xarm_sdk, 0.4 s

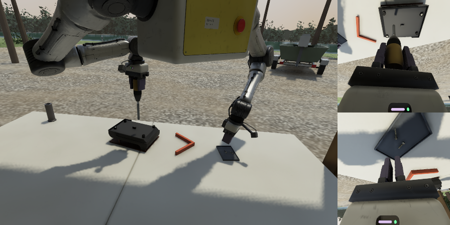R 17 -295 818, 16 13 -98, -30 95 7, 9. L 311 31 1064, -1 0 -100, 96 29 -1, 37. Base. Camera -399 413 1287, 72 -57 -40, -61 -79 3
right.set_servo_cartesian([16.5, -295.1, 818.0, 175.7, 11.0, -163.3])
right.set_gripper_position(85)
left.set_servo_cartesian([310.9, 30.9, 1063.7, -179.6, -0.1, 107.0])
left.set_gripper_position(331)
base.move(0.0, 0.0, 0.0)

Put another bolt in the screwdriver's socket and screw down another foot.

right.set_servo_cartesian([13.1, -285.9, 822.6, 176.9, 3.4, -190.6])
right.set_gripper_position(88)
left.set_servo_cartesian([310.8, 30.8, 1064.4, -179.6, -0.1, 107.0])
left.set_gripper_position(241)
